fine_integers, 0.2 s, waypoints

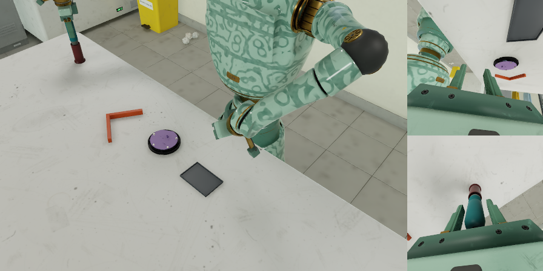R 401 -672 902, 0 0 -100, -47 -88 0, 51. L 394 168 890, -27 -58 -76, 91 -42 0, 40. Camera 989 649 1630, -51 -49 -71, -69 72 0
40123,-67177,90241,-30460,7620,-4,5103,39386,16784,88997,22330,14220,-8142,4000

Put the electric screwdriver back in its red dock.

40152,-67181,90257,-30488,7608,-42,5634,39390,16776,88994,22332,14221,-8143,4000
